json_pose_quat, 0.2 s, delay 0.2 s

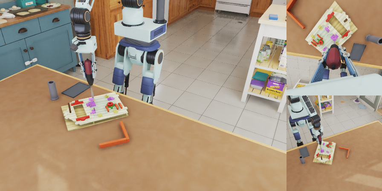R 564 106 199, -2 1 -100, 44 -90 -2, 34. Base. Camera 1338 923 773, -71 -46 -54, -54 84 0
{"arm": {"position": [0.564, 0.106, 0.199], "rotation": [0.008, -0.975, -0.224, 0.007], "gripper": 0.034}, "base": [0.000, 0.000, 0.000]}

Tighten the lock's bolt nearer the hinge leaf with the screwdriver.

{"arm": {"position": [0.563, 0.107, 0.196], "gripper": 0.000}}
